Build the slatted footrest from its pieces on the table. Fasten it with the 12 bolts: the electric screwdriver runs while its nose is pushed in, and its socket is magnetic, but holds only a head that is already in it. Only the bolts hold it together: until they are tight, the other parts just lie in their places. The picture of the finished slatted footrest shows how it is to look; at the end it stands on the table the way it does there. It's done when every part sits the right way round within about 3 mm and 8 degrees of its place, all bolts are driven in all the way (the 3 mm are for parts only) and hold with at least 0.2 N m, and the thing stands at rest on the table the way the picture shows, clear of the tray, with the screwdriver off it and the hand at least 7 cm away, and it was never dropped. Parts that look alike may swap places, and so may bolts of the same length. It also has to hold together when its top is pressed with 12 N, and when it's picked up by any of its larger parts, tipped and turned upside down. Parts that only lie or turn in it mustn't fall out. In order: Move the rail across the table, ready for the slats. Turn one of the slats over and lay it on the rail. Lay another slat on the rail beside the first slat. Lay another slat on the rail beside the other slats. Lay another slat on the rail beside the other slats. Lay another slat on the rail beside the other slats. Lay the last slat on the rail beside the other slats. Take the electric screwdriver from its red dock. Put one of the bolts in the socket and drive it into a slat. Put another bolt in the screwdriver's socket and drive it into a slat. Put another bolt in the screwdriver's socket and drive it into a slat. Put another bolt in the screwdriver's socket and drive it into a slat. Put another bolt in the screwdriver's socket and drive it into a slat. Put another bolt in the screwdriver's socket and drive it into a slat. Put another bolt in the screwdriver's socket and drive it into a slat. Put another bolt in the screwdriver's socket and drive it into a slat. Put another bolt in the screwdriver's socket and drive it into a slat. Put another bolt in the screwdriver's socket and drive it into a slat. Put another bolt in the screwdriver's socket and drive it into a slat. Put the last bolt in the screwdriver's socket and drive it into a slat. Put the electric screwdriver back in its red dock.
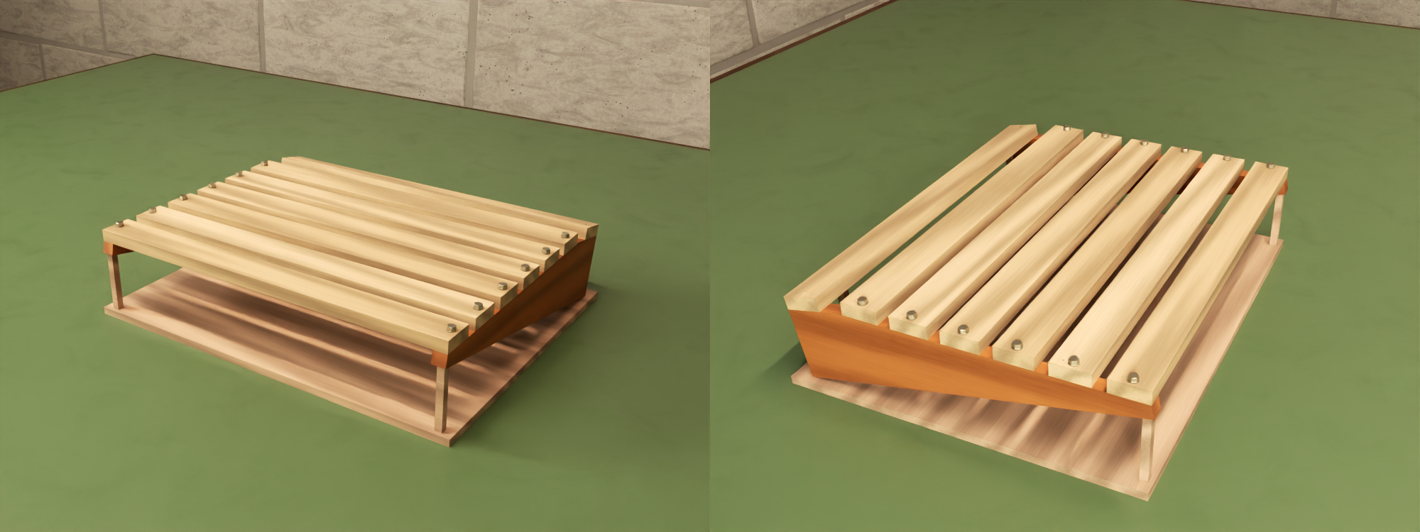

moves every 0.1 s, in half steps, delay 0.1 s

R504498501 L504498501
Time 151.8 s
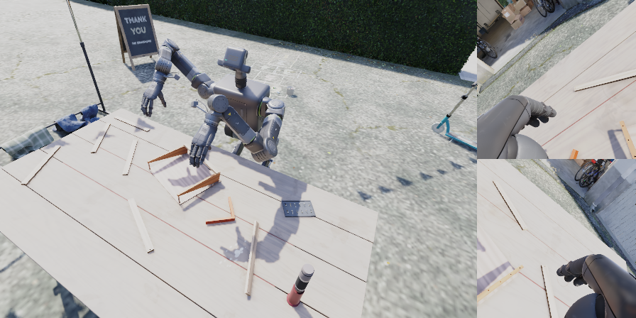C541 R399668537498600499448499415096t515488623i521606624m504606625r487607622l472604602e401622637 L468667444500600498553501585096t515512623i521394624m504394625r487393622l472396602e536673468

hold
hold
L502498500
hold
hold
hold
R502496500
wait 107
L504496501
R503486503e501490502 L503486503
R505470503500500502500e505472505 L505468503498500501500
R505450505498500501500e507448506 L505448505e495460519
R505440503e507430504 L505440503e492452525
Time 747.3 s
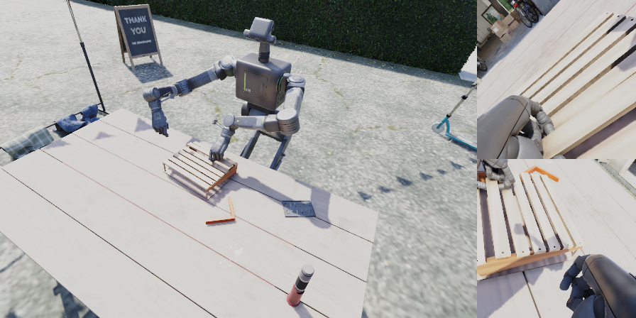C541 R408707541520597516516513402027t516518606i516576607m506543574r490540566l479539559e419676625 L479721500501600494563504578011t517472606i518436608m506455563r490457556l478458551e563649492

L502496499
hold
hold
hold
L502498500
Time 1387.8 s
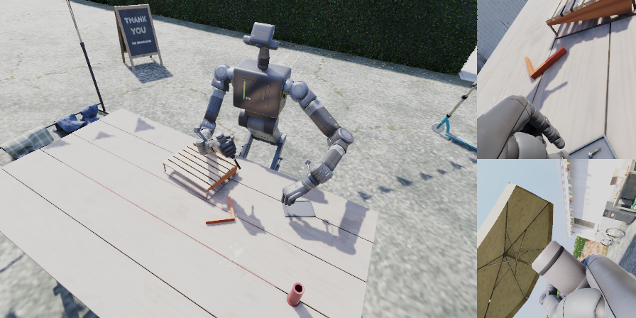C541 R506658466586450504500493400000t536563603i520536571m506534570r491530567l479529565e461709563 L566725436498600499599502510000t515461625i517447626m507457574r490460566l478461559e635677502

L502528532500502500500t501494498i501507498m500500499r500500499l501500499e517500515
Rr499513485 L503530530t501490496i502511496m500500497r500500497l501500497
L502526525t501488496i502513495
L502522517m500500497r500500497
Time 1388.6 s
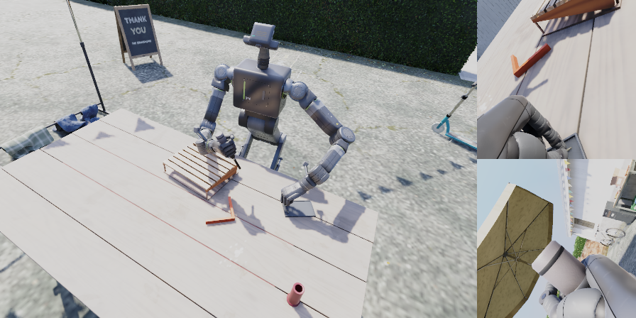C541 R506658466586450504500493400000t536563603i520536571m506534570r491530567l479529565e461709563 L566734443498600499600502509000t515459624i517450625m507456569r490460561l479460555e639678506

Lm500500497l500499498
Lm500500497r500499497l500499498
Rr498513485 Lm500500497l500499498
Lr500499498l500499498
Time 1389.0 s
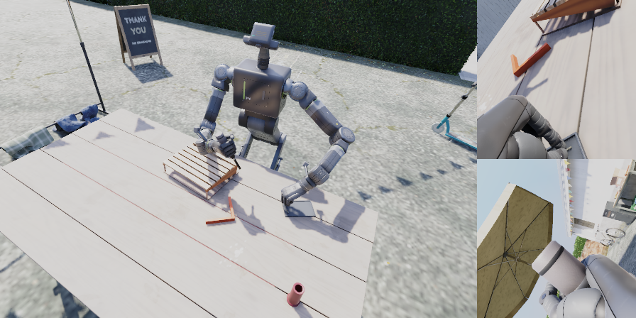C541 R506658466586450504500493400000t536563603i520536571m506534570r491530567l479529565e461709563 L566734443498600499600502509000t515459624i517449625m507456566r490459558l479459553e638678506

Rl499510482 Lm500499498
L497500503r500499499
Lm500499499r500499499
L500500502
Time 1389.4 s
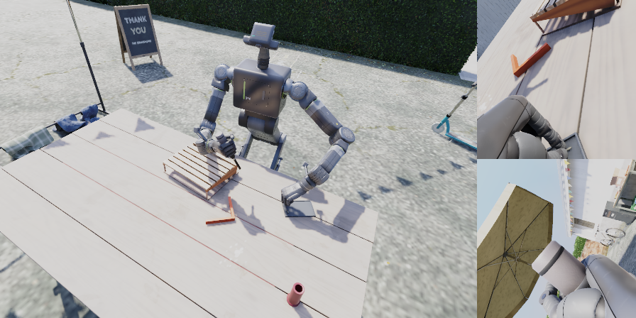C541 R506658466586450504500493400000t536563603i519536571m506534570r491530567l479528565e461709563 L566734443498600499600502509000t515459624i517449625m507455563r490458556l478458551e638678506

L500500502
Ri502510485 L500500502
L501500502
L504500501500504500500t501493498i501507497m500500501r500500501
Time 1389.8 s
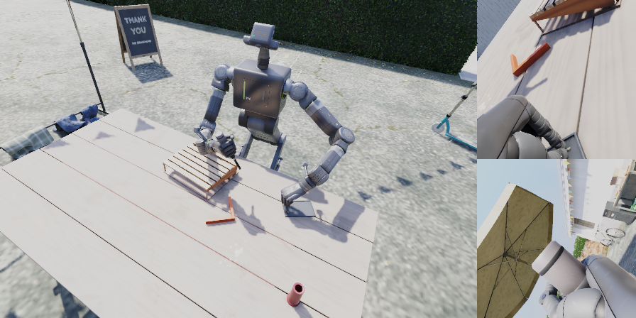C541 R506658466586450504500493400000t536563603i520536571m506534570r491530567l479528565e461709563 L566735443498600499600502509000t515459624i517449625m507455563r490457556l478458551e638679506

L506502500500508500500m500500502r500500502l500501502
L509502498500512500500m500501503
Rr499513485l500511482 L513502497500514500500i501506498r500501502l501501502
L517502496500516500500m500500502
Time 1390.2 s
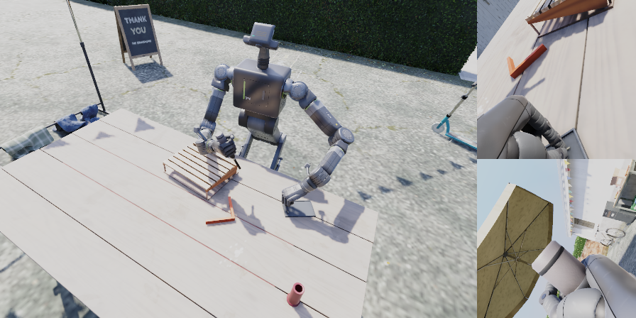C541 R506658466586450504500493400000t536563603i520536571m506534570r491530567l479528565e461709563 L568735442497600499600503502000t515458624i517450625m507456565r490458558l478459553e637679505

L519500497500520498500l501500501
L519500497500520498500m500500501r500500501
L519500497500520500500
L519500497500520500500
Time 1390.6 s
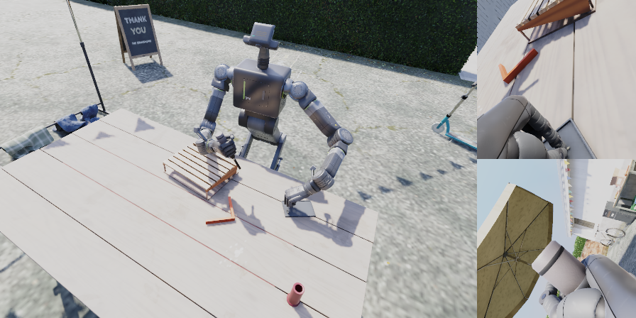C541 R506658466586450504500493400000t536563603i520536571m506534570r491530567l479529565e461709563 L571735441497600499599502489000t515458624i517450625m507456567r490458559l479459554e635679503

L519500497498522500500
L517500496499522498500
L519500497500520498500
L520500495500520498500
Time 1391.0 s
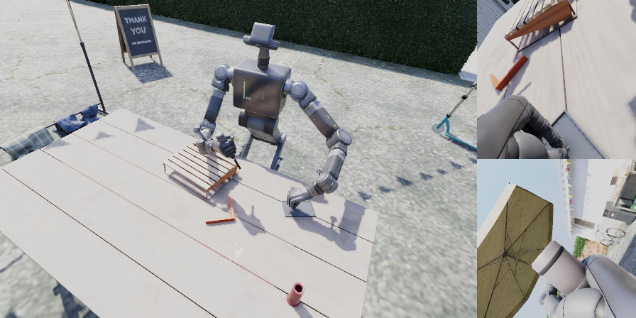C541 R506658466586450504500493400000t536563603i520536571m506534570r491530567l479529565e461709563 L575735441498600499597502476000t515458624i517450625m507456567r490458559l479459554e633679501

L519500497500520500500
L517500496500522500500
L517500496500520500500
L516500496500518498500
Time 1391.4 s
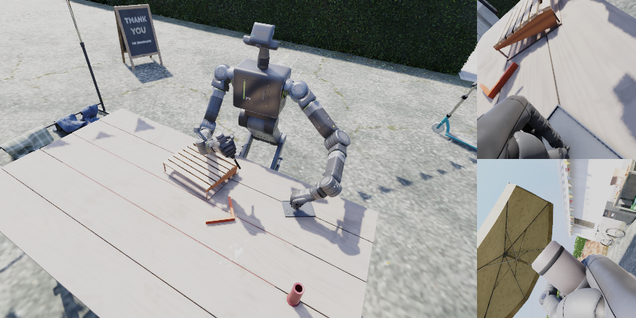C541 R506658466586450504500493400000t536563603i520536571m506534570r491530567l479529565e461709563 L578735439497600500593502463000t515458624i517450625m507456567r490458559l479459554e630679499

Rr498513485 L513502499500514498500
L510502500500510498500
hold
hold
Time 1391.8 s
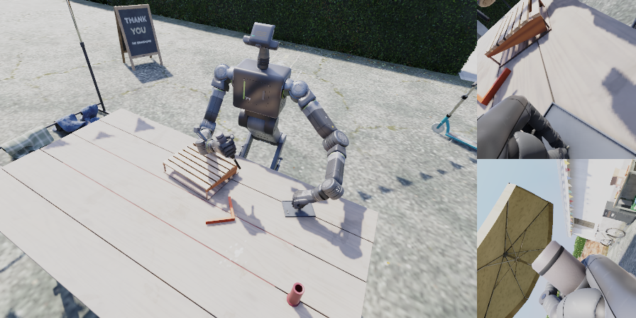C541 R506658466586450504500493400000t536563603i520536571m506534570r491530567l479529565e461709563 L580735439497600500589502455000t515458624i517450625m507456567r490458559l479459554e628678497

hold
Ri501510485
hold
Le480534507
hold
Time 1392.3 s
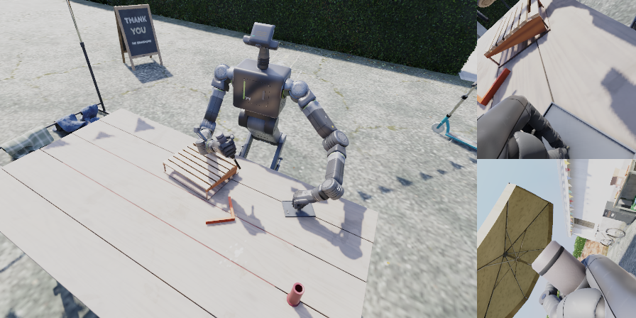C541 R506658466586450504500493400000t536563603i519536571m506534570r491530567l479529565e461709563 L581735439498600500589502455000t515458624i517450625m507456567r490458559l479459554e627680497

Rl499510482 L501502504500500500500
Li501506498
L501498502t501498499i500502499m500500502r500501502l500500502
L500494502t501503500i500496500m500501505r500501504l500500503
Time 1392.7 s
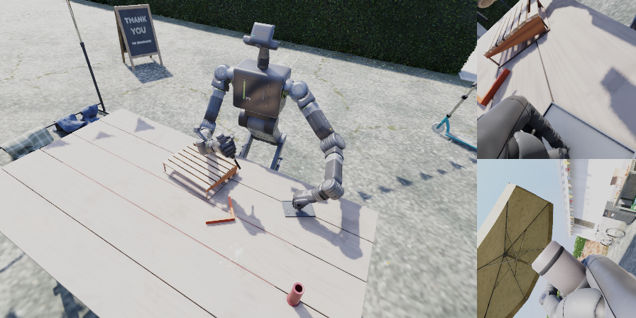C541 R506658466586450504500493400000t536563603i519536571m505534570r491530567l479528565e461709563 L581735439498600500589502455000t515458624i517450625m507456567r490459560l479459554e625682497

Rr499513485 L501488502500494500500t501507500i499491500m499500506r500501505l500501503
L501482504500486500500t500507501m499500505r500501505l500500503
L503478505500472500500m500500503r500500502l500500502
L501480504500460500500r500500501l500500502
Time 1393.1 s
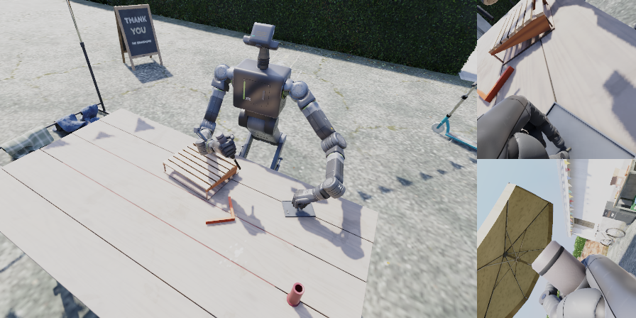C541 R506658466586450504500493400000t536563603i519536571m506534570r491530567l479528565e461709563 L581733439498600500592502460000t515464624i516443625m506456573r491460565l479460558e627682498

L503486505500446500500l500501502
L505490505500434500500
Rl500511482 L507492506500428500500
Ri502510485 L507492506498428500500
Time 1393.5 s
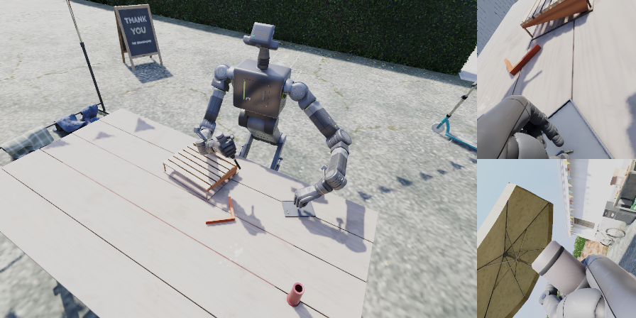C541 R506658466586450504500493400000t536563603i519536571m506534570r491530567l479528565e461709563 L582731438498600499600502499002t515466625i516441625m506457574r491460566l479461560e636682506

L505494505498426500500
L503494505500426500500
L503494505500426500500
L505492505500428500500
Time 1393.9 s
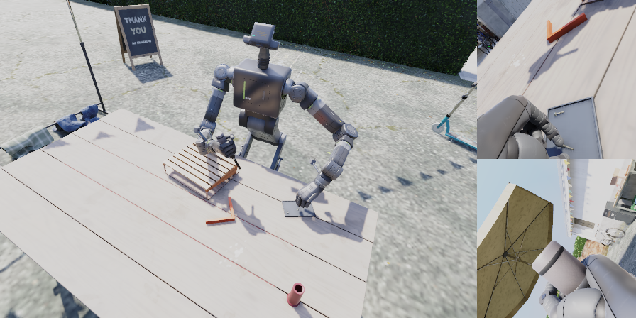C541 R506658466586450504500493400000t536563603i520536571m506534570r491530567l479529565e461709563 L584730438500600498585501553002t515466625i516441625m506457574r491460566l479461560e648678516

L506494508500426500500
L505492505500426502500
L505492505500426500500
L505492505500426500500
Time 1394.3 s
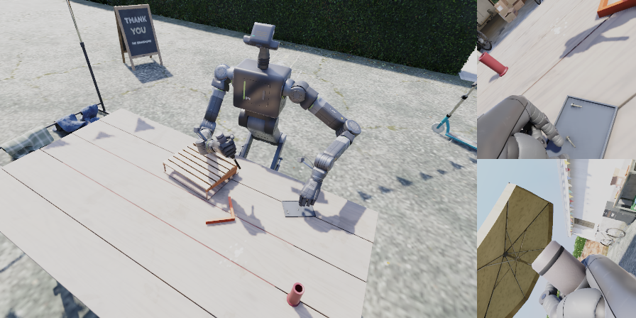C541 R506658466586450504500493400000t536563603i520536571m506534570r491530567l479529565e461709563 L586729438500600499549501587002t515466625i516441625m506457574r491460566l479461560e650677520

L505494505500426500500
Rr498513485 L505496503498426500500
L505494503500426498500
L505494505500424498500
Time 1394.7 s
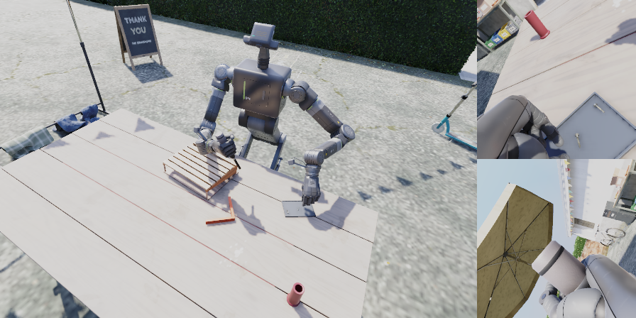C541 R506658466586450504500493400000t536563603i520536571m506534570r491530567l479529565e461709563 L589728439501600498501502600002t515466625i516441625m506457574r491460566l479461560e644687521

L505494505500424498500
L503496505500428498500
L503496505502434499500
L503496505502442499500
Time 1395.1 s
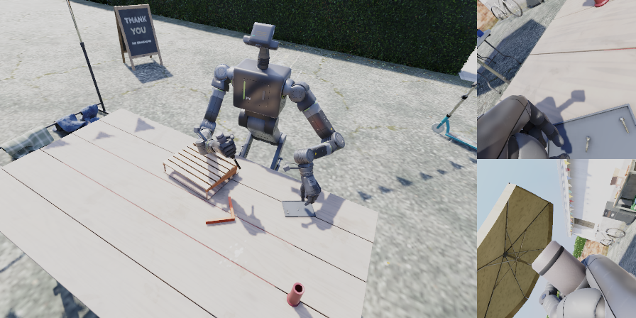C541 R506658466586450504500493400000t536563603i520536571m506534570r491530567l479529565e461709563 L591728440501600499453502588002t515466625i516441625m506457574r491460566l479461560e633697517

L503498505502458499500
L501498504500472498500
L501498504500486500500
hold
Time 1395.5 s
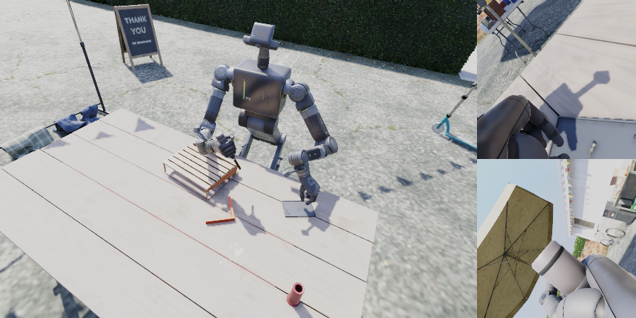C541 R506658466586450504500493400000t536563603i520536571m506534570r491530567l479529565e461709563 L592728440502600500435502576002t515466625i516441625m506457574r491460566l479461560e626700515

hold
hold
hold
Rr499513485
Rl499510482
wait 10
Rl500511482
hold
hold
Ri501510484r498513485
hold
hold
hold
hold
hold
hold
Lt500501500i499497501
Lt500509502i499487503
Ri502510485 Lt500525502i499471502
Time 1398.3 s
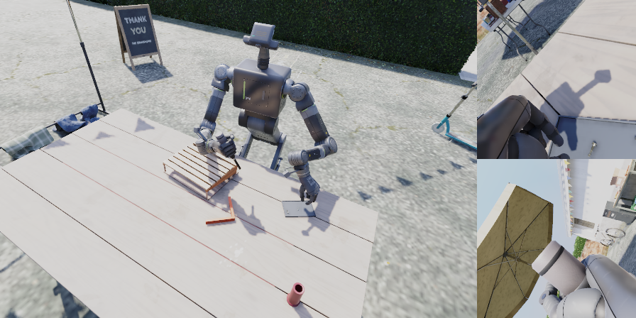C541 R506658466586450504500493400000t536563603i519535571m506534570r491530567l479529565e461709563 L592728440502600500435501576006t515468625i515438626m507457574r491460566l479461560e626700515

Lt500538500i499461499
Rm499509488 Lt500537497i500466496
hold
hold
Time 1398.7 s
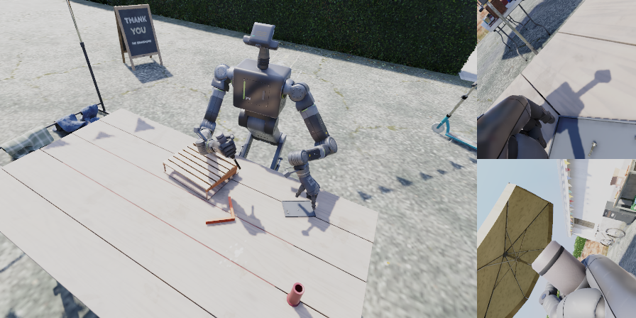C541 R506658466586450504500493400000t536563603i520536571m505534570r491530567l479529565e461709563 L592728441502600500435501576066t515508624i515397625m507457574r491460566l479461560e626700515

hold
hold
Rm500509488 Lt500494501i500502501
Lt500488501i500508501
Lt500486500i500512501
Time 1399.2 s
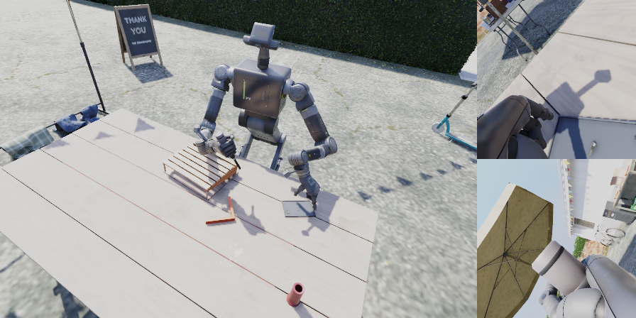C541 R506658466586450504500493400000t536563603i520536571m505534570r491530567l479529565e461709563 L592728440502600500435501576063t515506624i515399625m507457574r491460566l479461560e626700515

Rr499513485 Lt500488496i500513498
Ri501510485 Lt500489489i500512491
Rl499510482 Lt501488484i500513484
Lt501490486i501511485
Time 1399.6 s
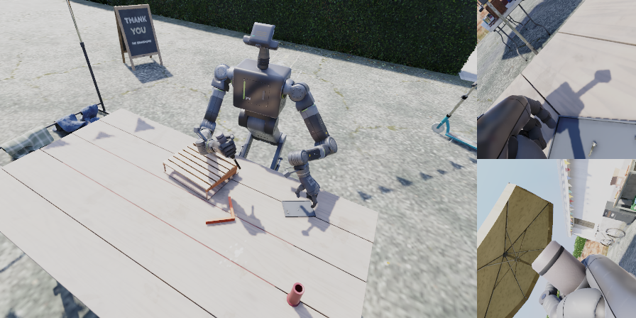C541 R506658466586450504500493400000t536563603i520536571m505534570r491530567l479529565e461709563 L592728440502600500435501576040t515491618i515415620m507457574r491460566l479461560e626700515

Lt501489492i501510491
Lt501489497i502510497
Lt501489499i501510499
Lt501491500i501510500
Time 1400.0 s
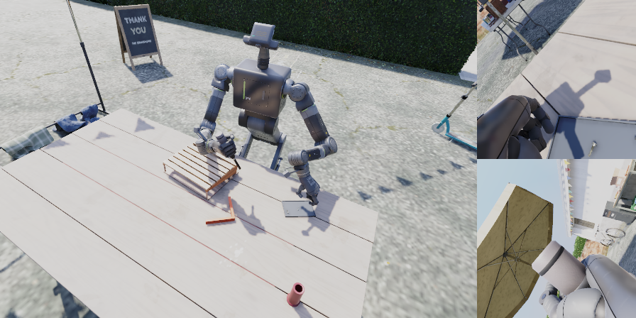C541 R506658466586450504500493400000t536563603i519536571m505534570r491530567l479528565e461709563 L592728440502600500435501576020t516478607i517429608m507457574r491460566l479461560e626700515

Lt501494500i501505500
Li501504500
Ri502510485 Lt500502500i500501500
Rm500509488 Lt500503499i501505499m500500499r500500499l500500499
